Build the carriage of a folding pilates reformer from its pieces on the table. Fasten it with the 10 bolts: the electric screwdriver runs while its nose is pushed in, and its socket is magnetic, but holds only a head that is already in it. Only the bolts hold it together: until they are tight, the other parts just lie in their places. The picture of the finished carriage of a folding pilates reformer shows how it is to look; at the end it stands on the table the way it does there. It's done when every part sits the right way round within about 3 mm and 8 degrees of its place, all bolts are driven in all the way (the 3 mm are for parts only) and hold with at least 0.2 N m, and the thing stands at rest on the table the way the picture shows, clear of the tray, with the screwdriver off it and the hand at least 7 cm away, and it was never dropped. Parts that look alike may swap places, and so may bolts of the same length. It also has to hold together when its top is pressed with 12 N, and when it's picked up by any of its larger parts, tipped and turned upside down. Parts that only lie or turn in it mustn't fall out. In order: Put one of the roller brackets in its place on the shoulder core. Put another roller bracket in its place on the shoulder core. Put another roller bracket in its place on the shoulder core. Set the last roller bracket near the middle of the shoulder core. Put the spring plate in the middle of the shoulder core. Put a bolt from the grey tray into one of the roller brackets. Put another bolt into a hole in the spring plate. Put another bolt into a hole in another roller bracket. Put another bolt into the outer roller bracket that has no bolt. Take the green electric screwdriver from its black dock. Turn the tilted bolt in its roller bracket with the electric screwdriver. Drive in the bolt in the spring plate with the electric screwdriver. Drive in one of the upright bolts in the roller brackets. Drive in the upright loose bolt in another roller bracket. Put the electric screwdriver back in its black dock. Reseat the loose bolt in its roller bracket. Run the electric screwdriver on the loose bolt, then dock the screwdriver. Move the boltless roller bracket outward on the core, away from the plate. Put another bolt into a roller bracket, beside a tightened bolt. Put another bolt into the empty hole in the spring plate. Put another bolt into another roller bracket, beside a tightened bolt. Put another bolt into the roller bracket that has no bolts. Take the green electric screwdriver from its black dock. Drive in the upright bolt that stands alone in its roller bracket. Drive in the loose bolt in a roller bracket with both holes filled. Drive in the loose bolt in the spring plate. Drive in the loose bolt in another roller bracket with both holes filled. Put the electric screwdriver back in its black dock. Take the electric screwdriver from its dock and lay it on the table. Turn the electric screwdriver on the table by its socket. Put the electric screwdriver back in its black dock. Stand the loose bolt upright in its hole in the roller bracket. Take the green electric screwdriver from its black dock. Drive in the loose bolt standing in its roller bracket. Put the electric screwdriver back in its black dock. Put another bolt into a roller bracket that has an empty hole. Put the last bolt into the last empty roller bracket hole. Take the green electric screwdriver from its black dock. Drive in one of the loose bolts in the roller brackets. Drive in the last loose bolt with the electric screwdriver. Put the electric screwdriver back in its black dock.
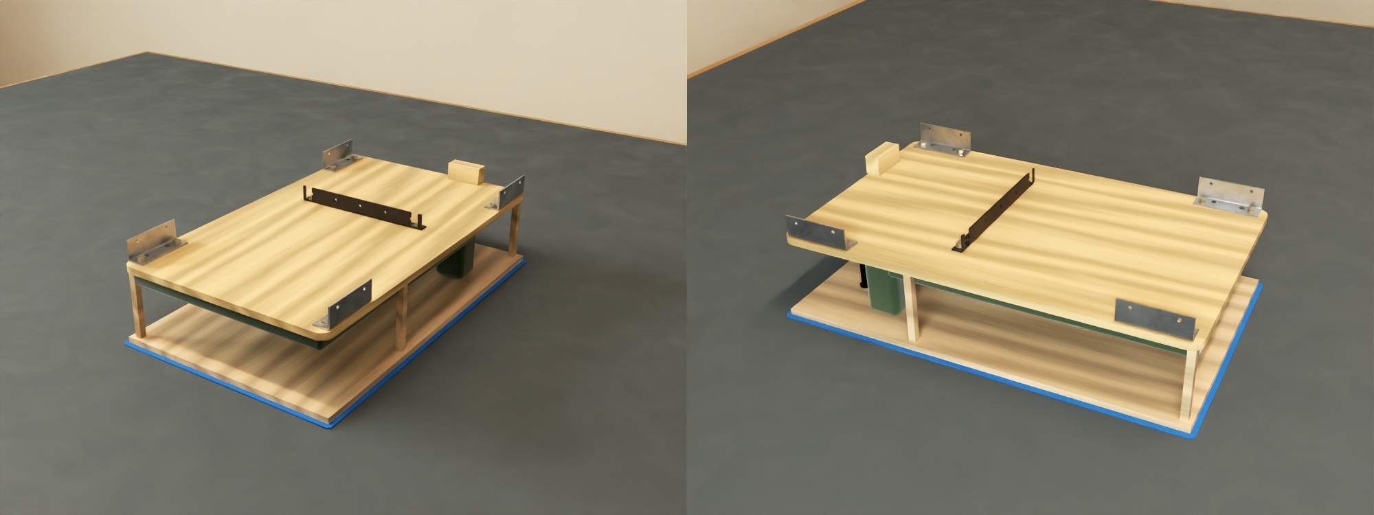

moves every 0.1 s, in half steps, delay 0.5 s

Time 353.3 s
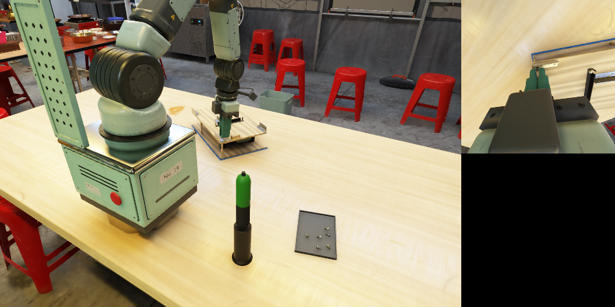C531 R494623480492600497458500591006e487487460

hold
hold
R500502500498500501500
hold
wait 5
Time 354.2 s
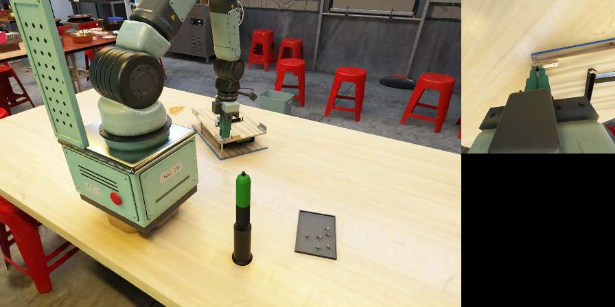C531 R494623480492600496458500591006e487487461

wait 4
R502502499
R502504499
R500508500
R500510500
R500508500
R500506500
R500506500
R500508500
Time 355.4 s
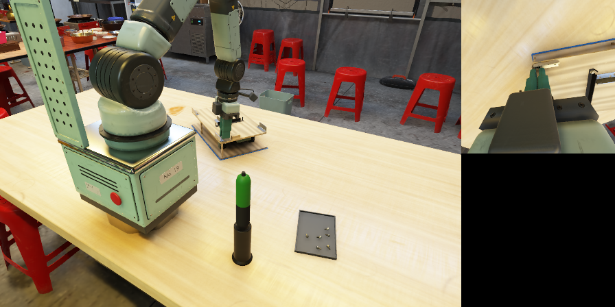C531 R495624480492600496458500591006e488488461

R501506502
R503508500
R503506500
R503504500
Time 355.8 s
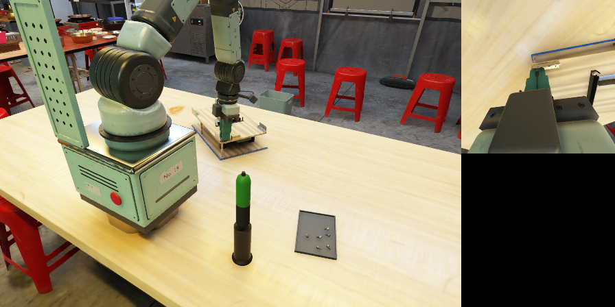C531 R494626480492600496458500591006e489489462

hold
hold
hold
hold
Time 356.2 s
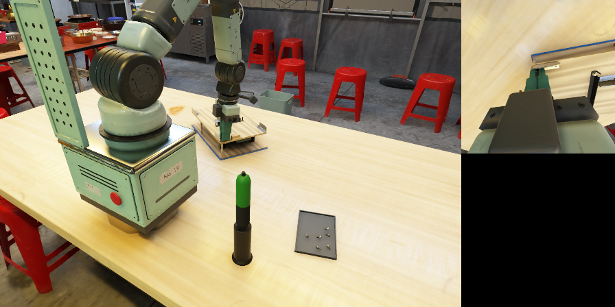C531 R494626480491599496458500591006e489489462

hold
hold
hold
hold
hold
Re534506475
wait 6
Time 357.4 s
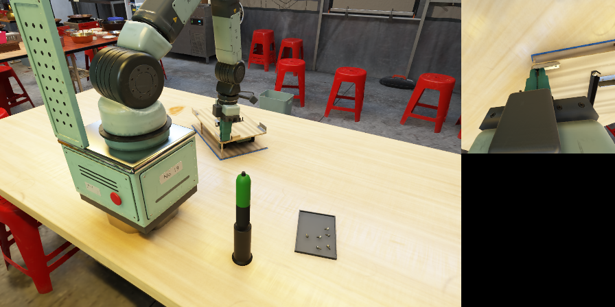C531 R494626480491600495458500591006e493490459

hold
hold
hold
R500504500
R497504500
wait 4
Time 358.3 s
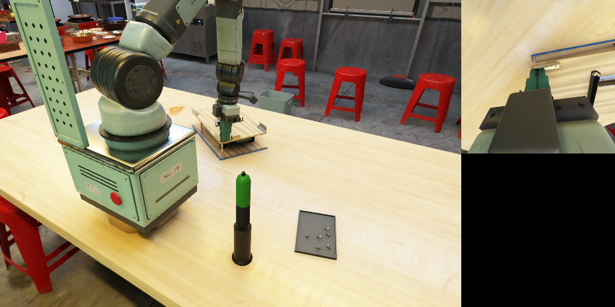C531 R494626480491600496458500591006e493490458

R496504501
hold
hold
hold
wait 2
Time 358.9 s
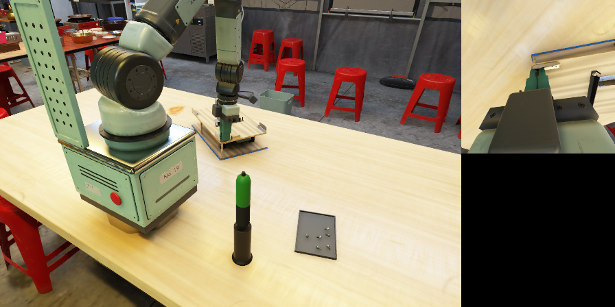C531 R494626480492600496458500591006e493489459

hold
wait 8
Re530508479
hold
R497504500
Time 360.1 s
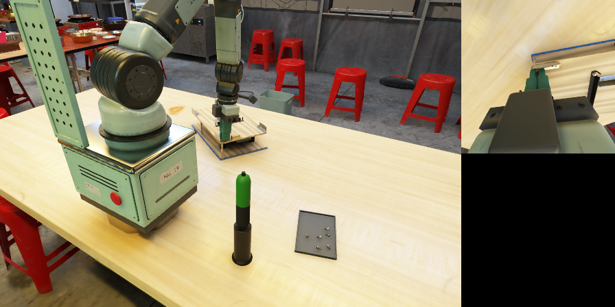C531 R494626480492600496458501591006e493489459

hold
hold
hold
hold
hold
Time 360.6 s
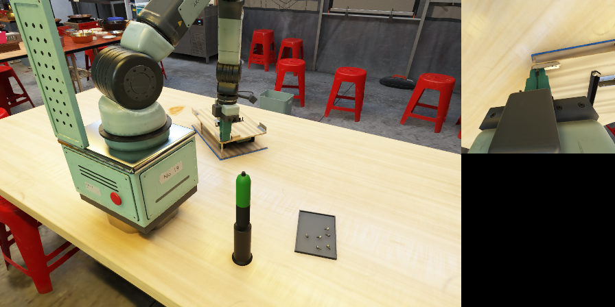C531 R494626480492600496458501591006e496490456

hold
hold
hold
hold
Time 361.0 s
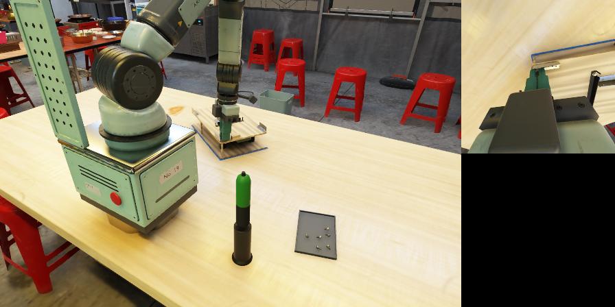C531 R494626480492600496458501591006e496490456

hold
R500504500500500500515
R500504500500500500506
hold
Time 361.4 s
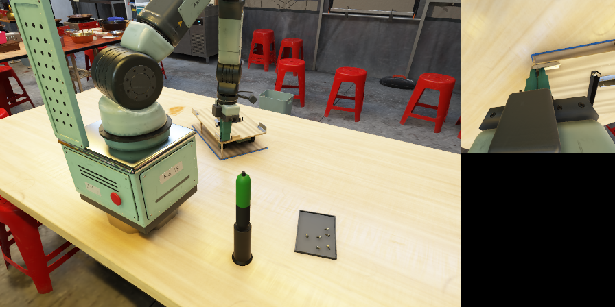C531 R494626480492600496458501591006e496490456

hold
R500500500500500500504
R500498500
R503492500500500500522
R503484500
R503476500
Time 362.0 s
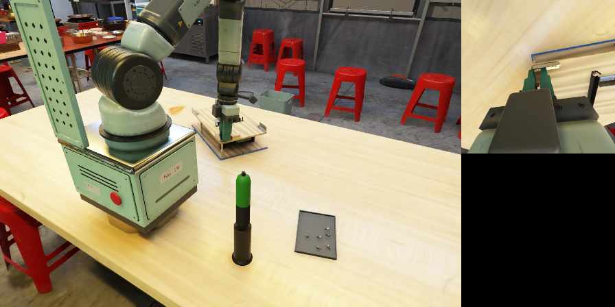C531 R494626480492600496458501591012e496490456

R501476502
R501482502
R501490502
hold
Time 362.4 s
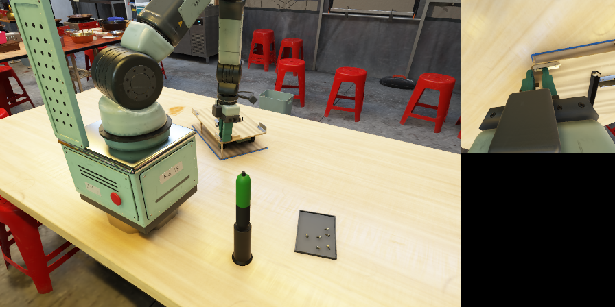C531 R495625480492600496458501591033e496489455

hold
hold
hold
hold
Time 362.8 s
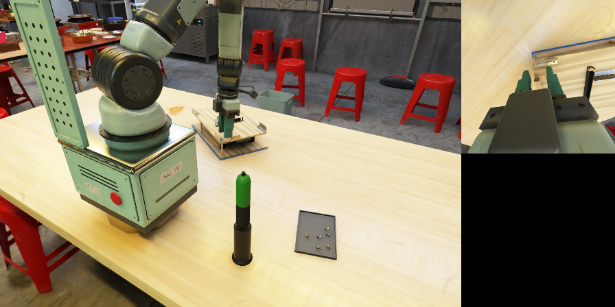C531 R495621480492600496458500591034e496487452

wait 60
R500494500
R502488499
R505474493500504500500
R509460489502510499532
R515446481502516499500
R520438472499520498500
R527432461497528500500
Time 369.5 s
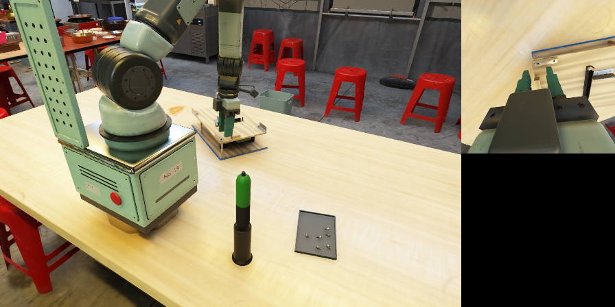C531 R495620480492600496458501591034e496486451

R533432453499532498500
R535436448499534498500
R533442450497536497500
R531446447496536498500
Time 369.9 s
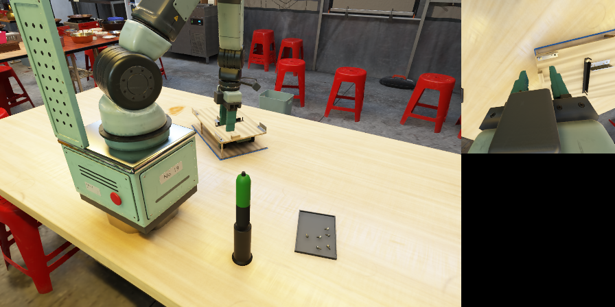C531 R498611477492600497466500594060e493478442

R528448444497536500500
R528450441499536498500
R525456441499536498500
R524460439499536498500
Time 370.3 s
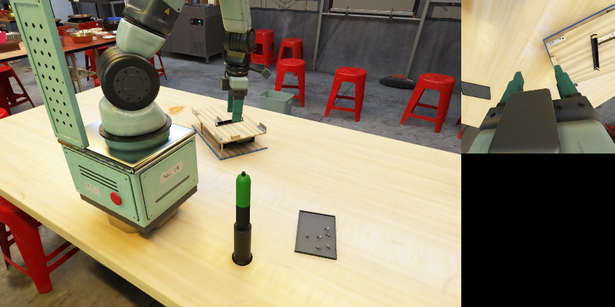C531 R504597467493600498488502599066e486469428

R521460442497536500500
R521464445496536498500
R519466446497536497500
R514468440499536498500
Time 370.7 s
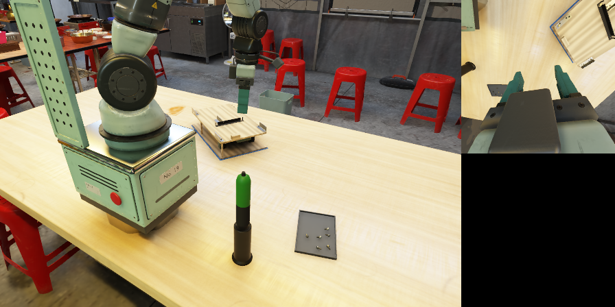C531 R510586456494600498514503599066e478463419

R511472437499534498500
R510476435497536500500
R507478435497536500500
R506480437499536498500
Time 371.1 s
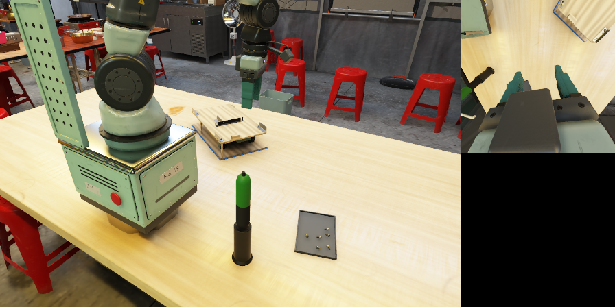C531 R515578444494600498540504592066e470460414

R504484441499536498500
R503484439497536500500
R501484438497536500500
R501486441499536498500
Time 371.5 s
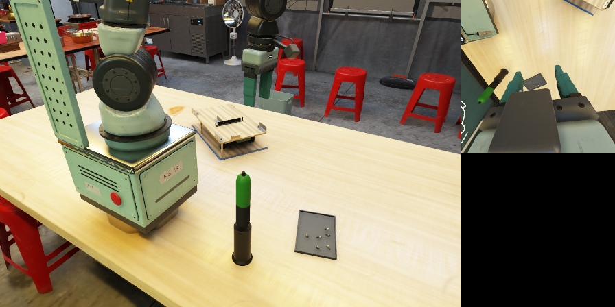C531 R517573431495600499562504578066e463459411

R498490443499536498500
R495492443499536498500
R495492446499534498500
R494496444499536498500
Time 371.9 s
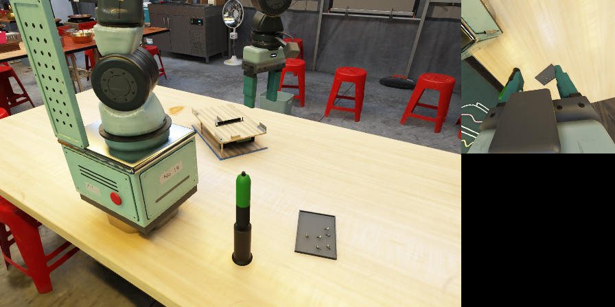C531 R518569418495600499580504559066e459458408

R493498443499538498500
R488502444499536498500
R488504447499534498500
R487506448497536500500
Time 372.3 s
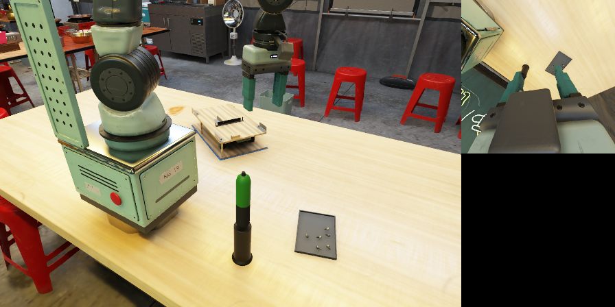C531 R518567406496600500593504537066e456457407

R485508447497538500500
R484512448499536498500
R484516448499536498500
R483520451499534498500
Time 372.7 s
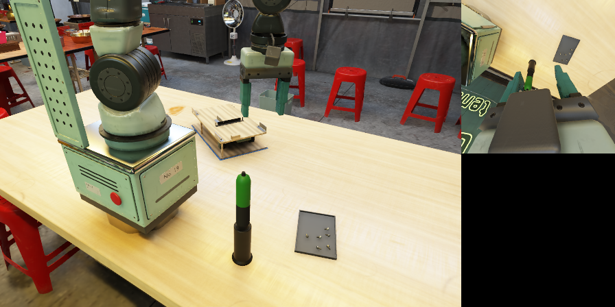C531 R516566394497600500599503511066e454457405

R484526448499536498500
R481532450500536497500
R480536453502534499500
R481536460500530500500
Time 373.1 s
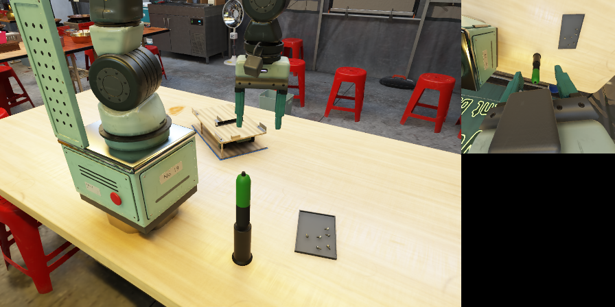C531 R513568383498600500599502484066e455457404

R485530468499524498500
R489522478499516498500
R492514488500510500500
R495508494
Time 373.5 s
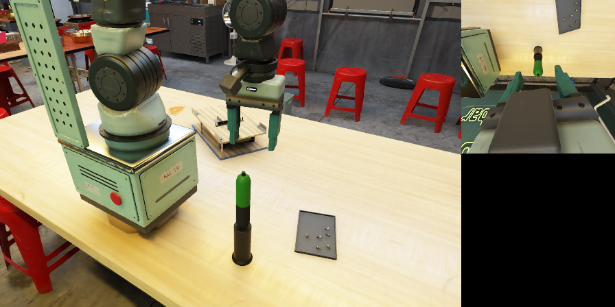C531 R509574373500600501591501460066e460458400

hold
R500500500
hold
hold
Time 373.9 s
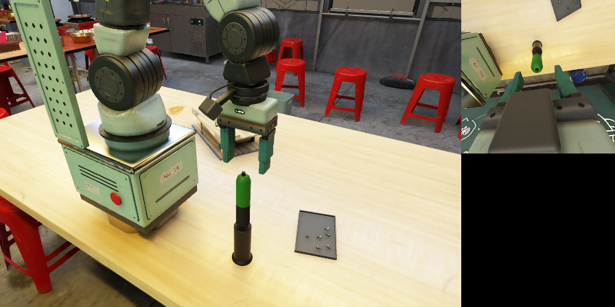C531 R506580367500600501584500446066e464459398

hold
hold
hold
hold
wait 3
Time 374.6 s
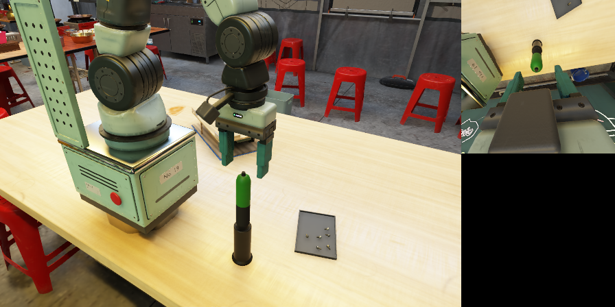C531 R506581366500600501583500445066e464459397

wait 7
R500504500500500500484
R500514503
R498528504
R498542507
R500554506
R500562506
R500562503
R498554501
R498542501
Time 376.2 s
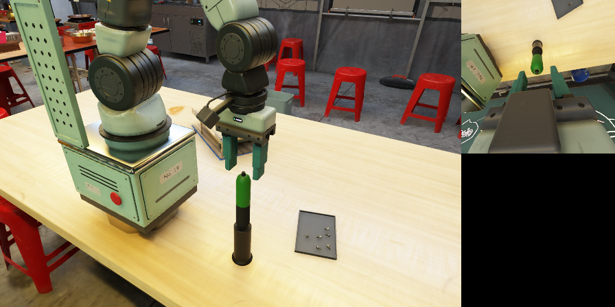C531 R506585367500600501583500445050e469461396

R500524500
R502512499
hold
hold
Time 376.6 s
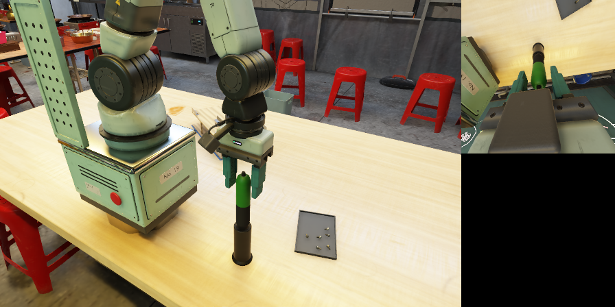C531 R506597368500600501583501445050e480466390

hold
R500500500499500498460
R500500500500500500460
R500500500500500500460
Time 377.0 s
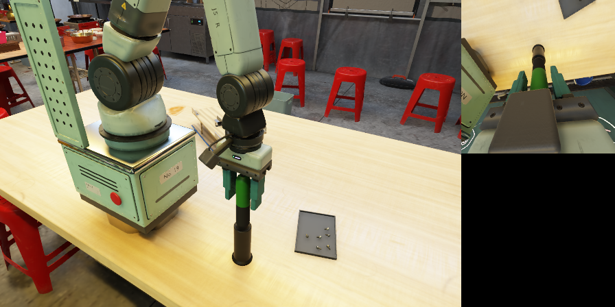C531 R506602368500600501583501445050e483468387

R500500500500500500470
hold
hold
hold
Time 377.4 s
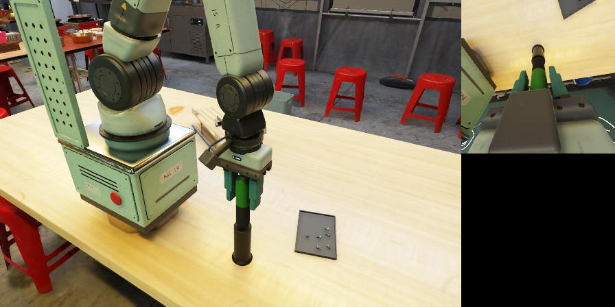C531 R506602368500600500583500445030e483467387

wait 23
R500496500
R500490500
R500478500
R502464499
R500444497
R497432497
